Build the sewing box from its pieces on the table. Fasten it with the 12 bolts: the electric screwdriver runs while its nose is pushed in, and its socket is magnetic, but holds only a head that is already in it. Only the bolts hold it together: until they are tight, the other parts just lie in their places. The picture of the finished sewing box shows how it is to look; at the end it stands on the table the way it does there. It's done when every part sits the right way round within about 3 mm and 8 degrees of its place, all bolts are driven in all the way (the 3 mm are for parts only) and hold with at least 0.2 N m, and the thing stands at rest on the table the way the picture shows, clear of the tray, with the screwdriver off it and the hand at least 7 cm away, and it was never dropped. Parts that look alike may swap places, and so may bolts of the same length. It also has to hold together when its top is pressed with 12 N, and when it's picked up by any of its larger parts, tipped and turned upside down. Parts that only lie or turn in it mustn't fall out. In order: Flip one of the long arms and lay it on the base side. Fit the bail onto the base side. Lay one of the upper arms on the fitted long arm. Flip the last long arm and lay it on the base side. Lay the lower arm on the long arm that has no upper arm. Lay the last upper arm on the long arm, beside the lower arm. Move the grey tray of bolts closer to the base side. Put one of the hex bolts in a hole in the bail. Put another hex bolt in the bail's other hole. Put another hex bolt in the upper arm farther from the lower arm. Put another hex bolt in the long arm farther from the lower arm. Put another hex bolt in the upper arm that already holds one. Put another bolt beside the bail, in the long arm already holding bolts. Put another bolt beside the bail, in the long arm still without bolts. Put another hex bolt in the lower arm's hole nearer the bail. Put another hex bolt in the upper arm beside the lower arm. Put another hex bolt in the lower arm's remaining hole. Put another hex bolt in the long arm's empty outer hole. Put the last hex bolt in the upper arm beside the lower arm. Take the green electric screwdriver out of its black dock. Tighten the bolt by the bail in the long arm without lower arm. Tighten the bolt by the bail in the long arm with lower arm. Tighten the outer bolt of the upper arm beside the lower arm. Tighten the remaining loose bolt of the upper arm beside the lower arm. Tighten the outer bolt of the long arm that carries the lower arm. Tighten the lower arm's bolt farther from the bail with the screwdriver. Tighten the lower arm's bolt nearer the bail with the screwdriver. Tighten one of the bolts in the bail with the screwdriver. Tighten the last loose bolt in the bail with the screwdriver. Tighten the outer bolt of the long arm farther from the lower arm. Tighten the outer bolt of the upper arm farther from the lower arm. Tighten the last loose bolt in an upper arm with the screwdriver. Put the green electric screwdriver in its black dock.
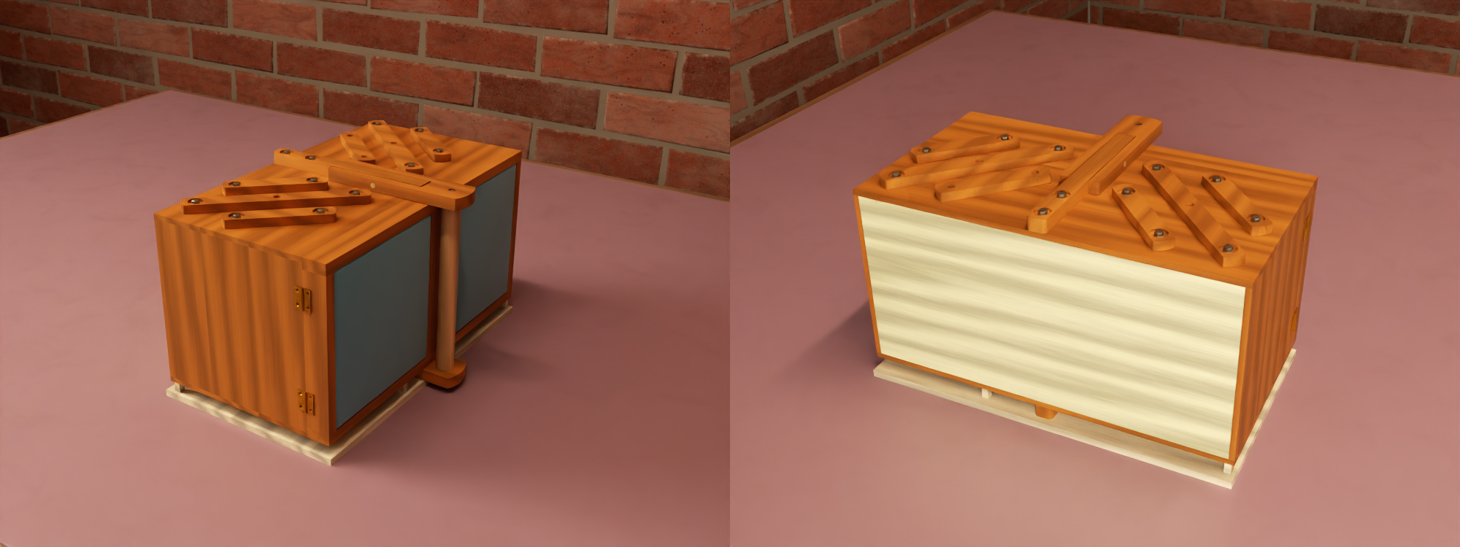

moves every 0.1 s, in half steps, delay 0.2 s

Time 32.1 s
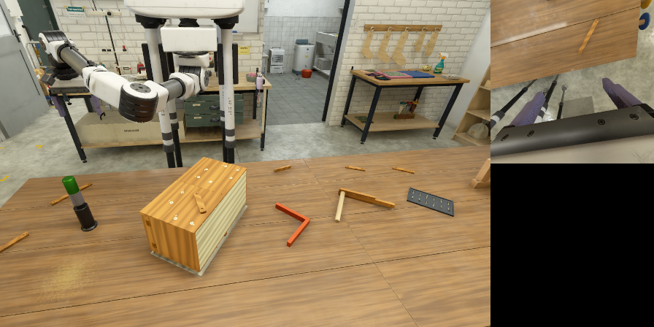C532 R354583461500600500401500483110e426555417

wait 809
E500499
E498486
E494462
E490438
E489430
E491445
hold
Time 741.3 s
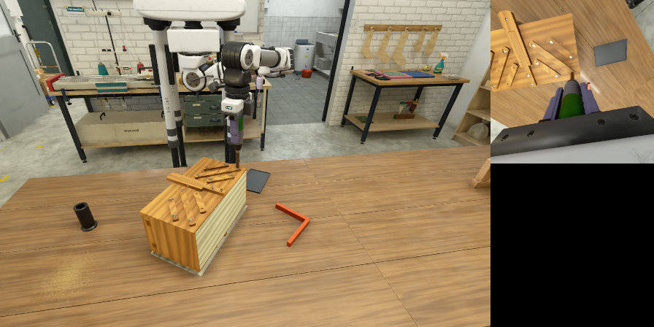C532 R494584419499600500536501593031e534542498

hold
Re498686435
hold
hold
R502510500
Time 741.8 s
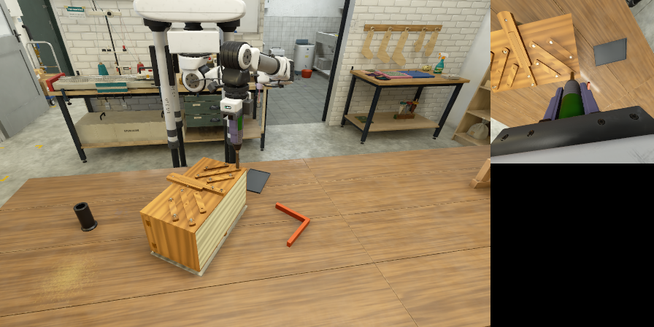C532 R494584419501600500537500593031e534561491

hold
hold
hold
R500510500
hold
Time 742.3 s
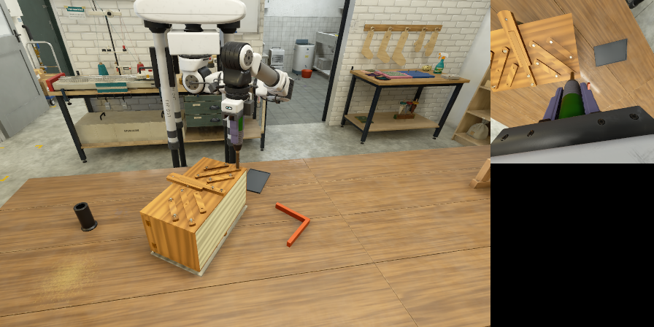C532 R494584419499600500536501593031e534565490

hold
hold
R500510500
hold
hold
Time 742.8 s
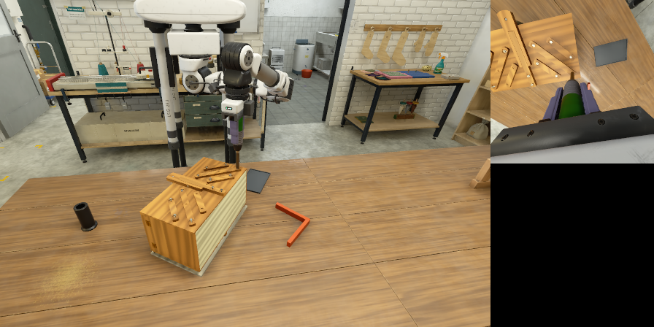C532 R494584419499600499536501593031e534565490

hold
R500510500
hold
hold
R500510500
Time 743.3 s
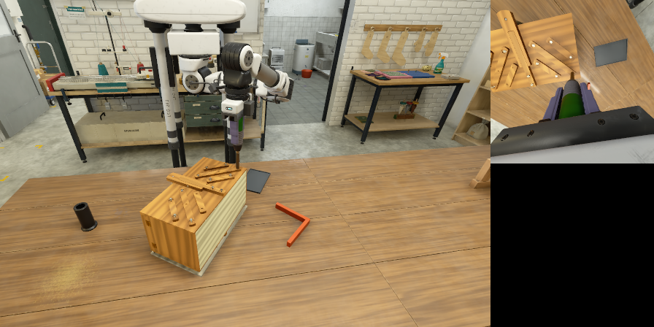C532 R494584419499600499536501593031e534565490

hold
hold
R500510500
hold
hold
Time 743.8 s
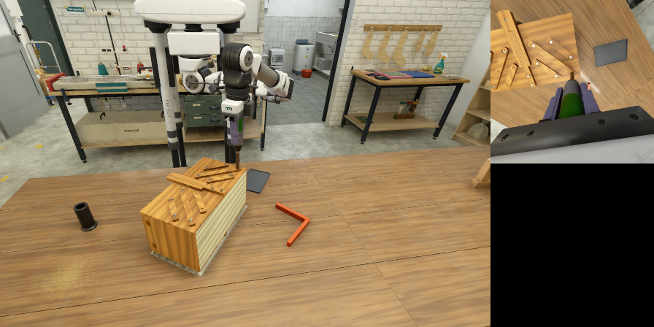C532 R494584419499600499536501593031e534565490

R500510500
hold
hold
R500510500
hold
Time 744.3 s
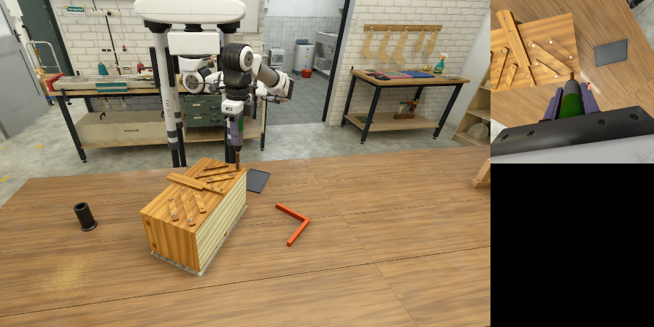C532 R494585419499600499536501593031e534565490

hold
R500510500
hold
hold
hold
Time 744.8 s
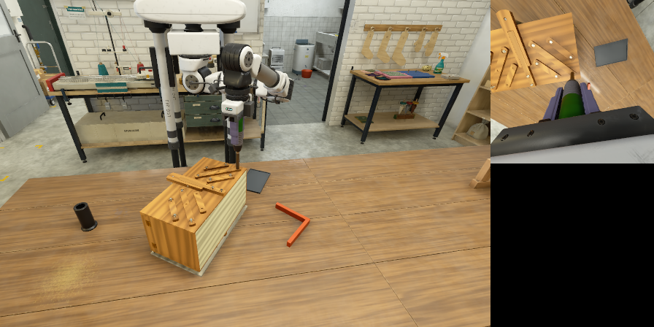C532 R494585419499600499535501594031e534565490

hold
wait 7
R500504500
R500490500e501476504
R500480500e502454511
R500480500e502456511
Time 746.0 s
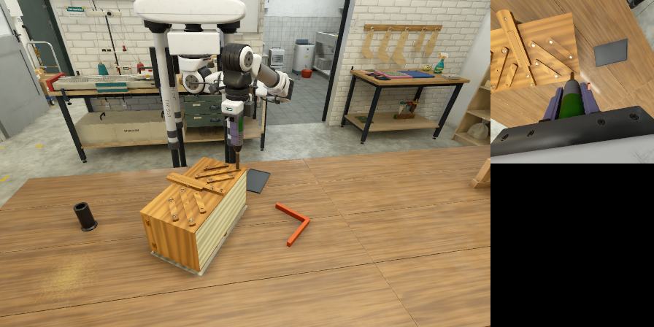C532 R494584419499600499536501593031e534563490

R495482495e497462504
R487480478e491452491
R479486466e485448479
R478484460e481444477
R481490465e481452479
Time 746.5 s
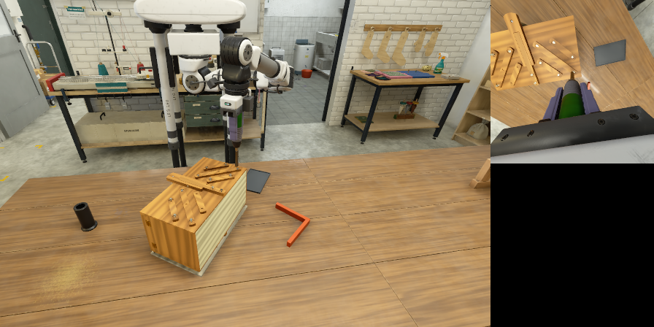C532 R493580416499600500536500593031e532551489

R486496472e484464483
R491498480
R495500491
Re500494500
hold
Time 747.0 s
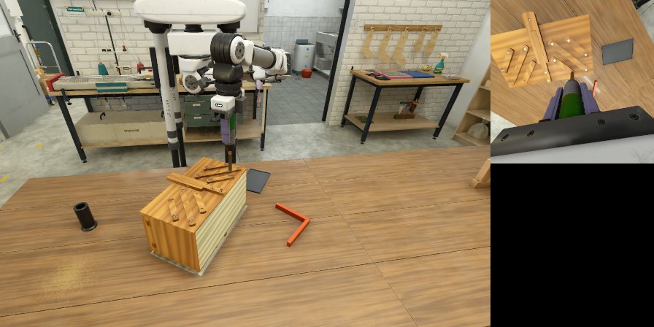C532 R489578408499600500536500593031e529544485

hold
R500498500
hold
hold
hold
hold
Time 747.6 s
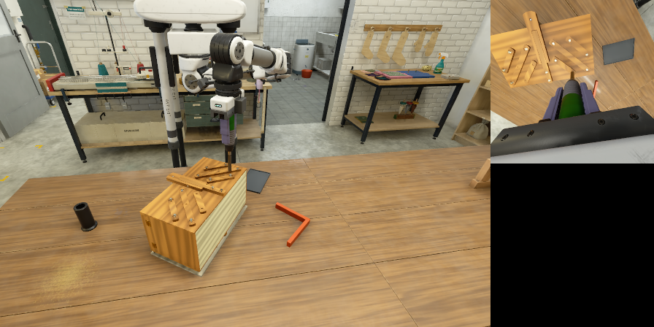C532 R489578408499600500536500593031e529543485

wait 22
R500502500
R502508498
R502512498
R504514499
R504518501
R502520500
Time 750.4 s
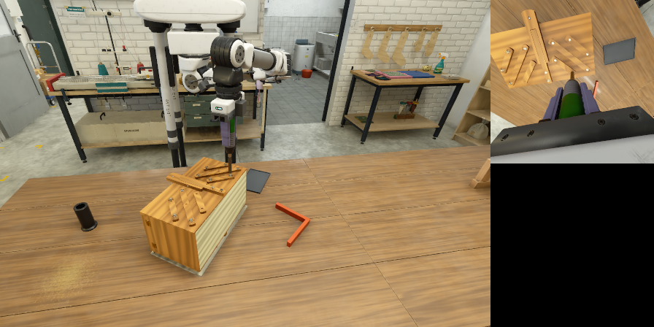C532 R489581408499600500536500593031e530544485

R500520500
hold
hold
hold
R501510496
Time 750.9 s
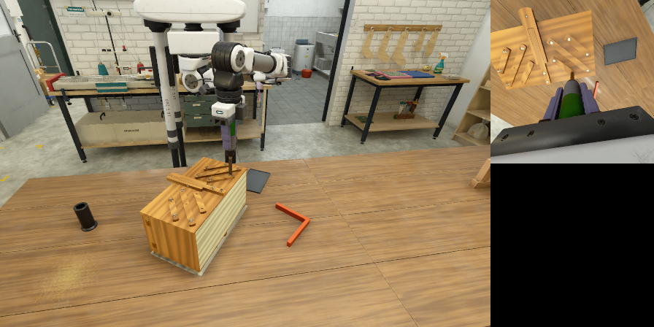C532 R489583408499600500536500593031e530546485

hold
hold
hold
hold
R500510500
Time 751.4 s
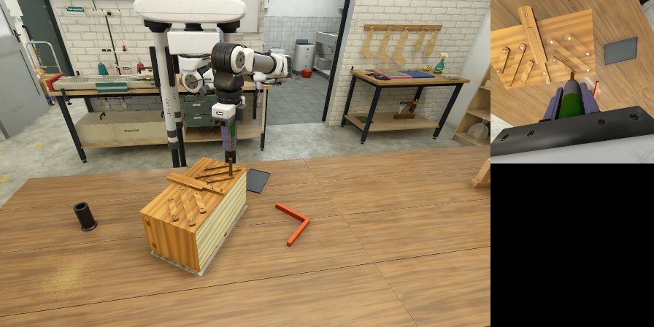C532 R489583408499600500536500593031e530546485

hold
hold
hold
hold
hold
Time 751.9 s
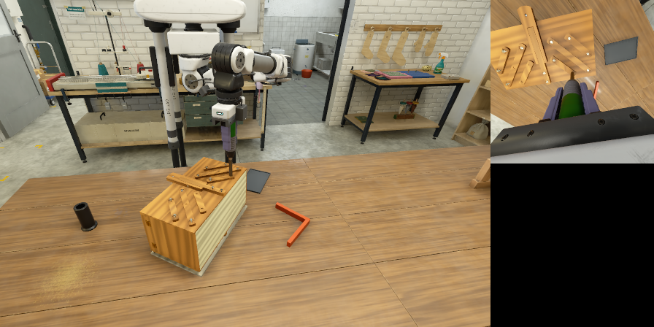C532 R489583408499600500536501593031e530546486

R500510500
hold
hold
hold
hold
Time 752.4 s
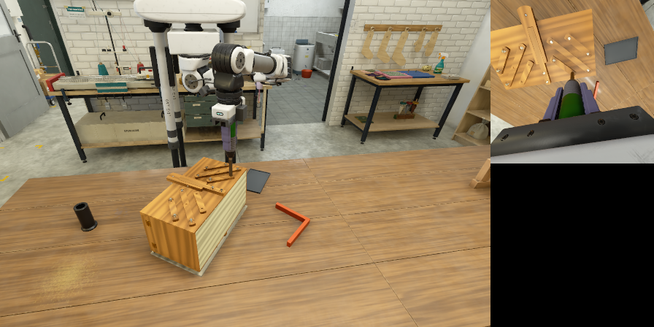C532 R489584408499600500536501593031e530546486

hold
hold
hold
Re490650448
hold
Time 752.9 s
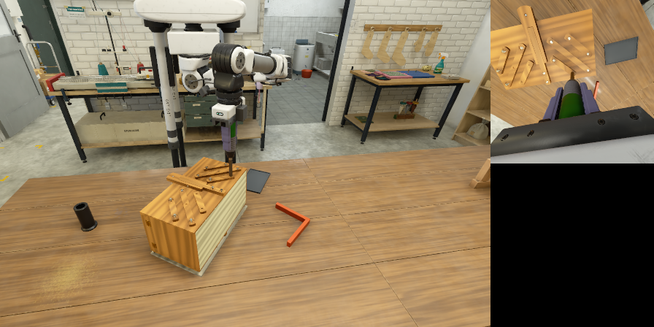C532 R489584408499600500536501593031e530546486

R502514498
hold
hold
hold
R500510498
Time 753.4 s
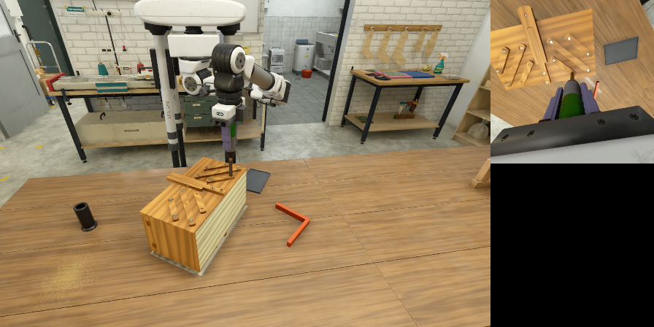C532 R489584408499600499536501593031e529565479

hold
R500510500
hold
hold
hold
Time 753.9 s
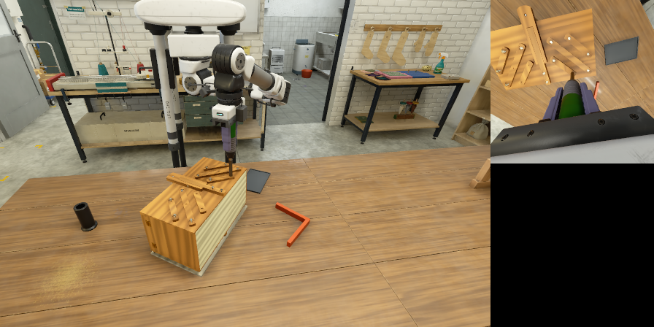C532 R490584408499600499536501593031e529565479

R500510498
hold
R500512500
R500510500
hold
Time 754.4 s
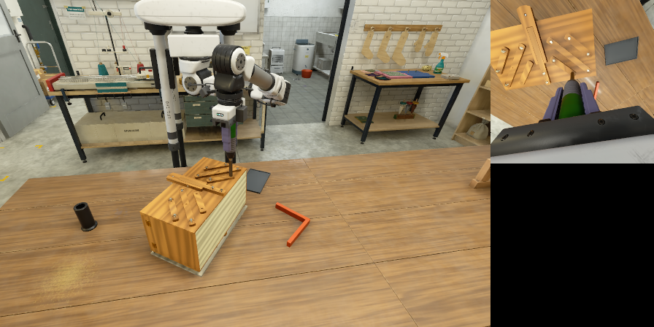C532 R490584408499600500536501593031e529565479

hold
R500510498
hold
R500512500
R500510500
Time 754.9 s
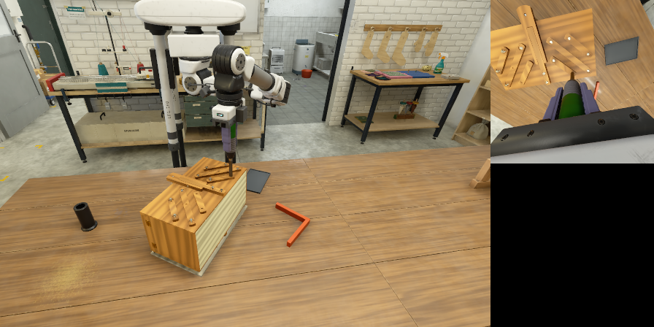C532 R490584408499600500536501593031e529565479

hold
hold
hold
R500510498
hold
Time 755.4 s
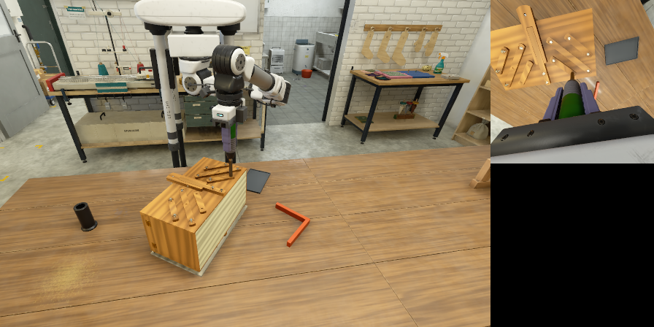C532 R490585408499600499536501593031e529565479

R500510500
R500512500
hold
R500510498
hold
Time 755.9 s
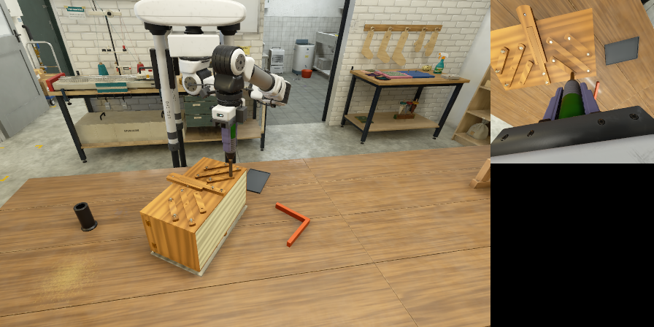C532 R489585408499600499536501593031e529565479

hold
R500510500
hold
hold
hold
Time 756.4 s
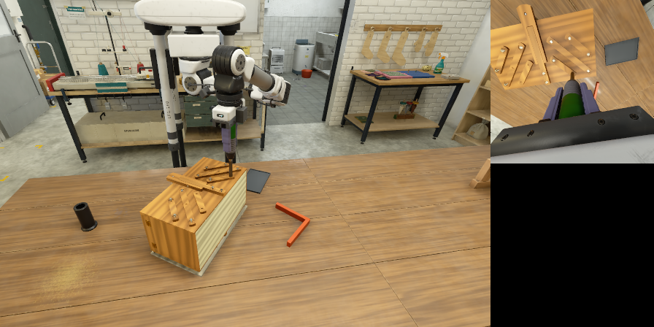C532 R490585408499600500536501593031e529565479

hold
hold
hold
hold
hold
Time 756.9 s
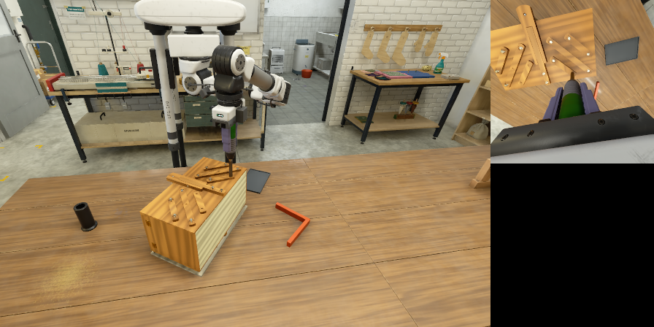C532 R490585408499600499536501593031e529565479

hold
hold
hold
hold
hold
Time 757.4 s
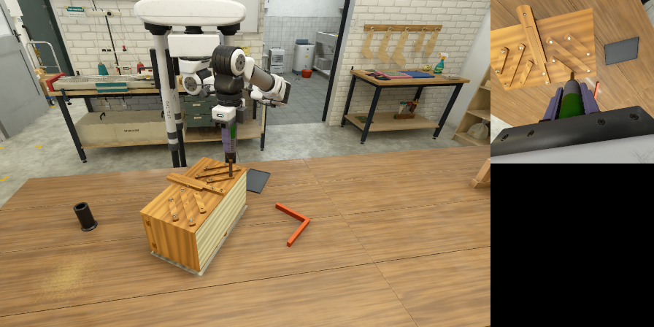C532 R490585408499600499536501593031e529565479

hold
hold
hold
hold
hold
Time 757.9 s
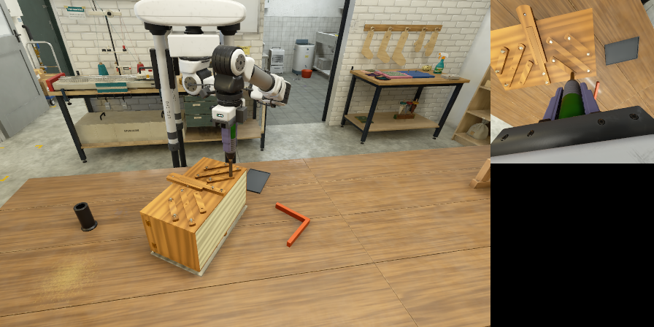C532 R490585408499600499536501593031e529565479

hold
hold
hold
hold
hold
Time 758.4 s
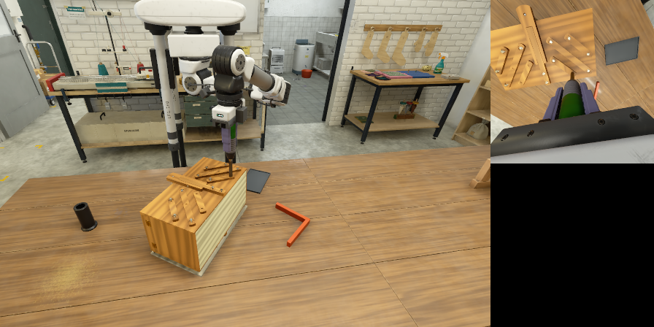C532 R490585408499600499536501593031e529565479

hold
hold
hold
hold
hold
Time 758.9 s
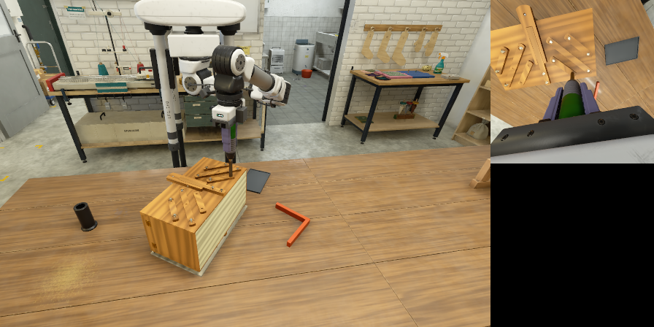C532 R490585408499600499536501593031e529565479

hold
hold
hold
hold
hold
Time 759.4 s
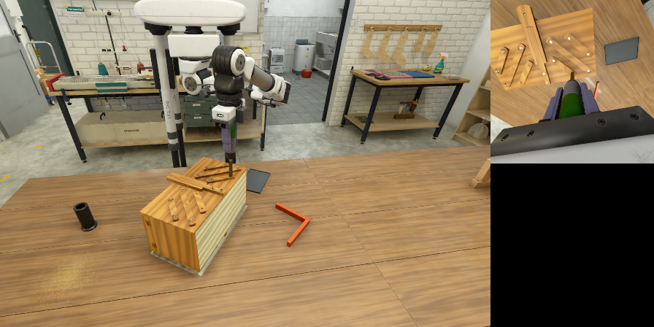C532 R490585408499600499536501593031e529565479

hold
hold
hold
hold
hold
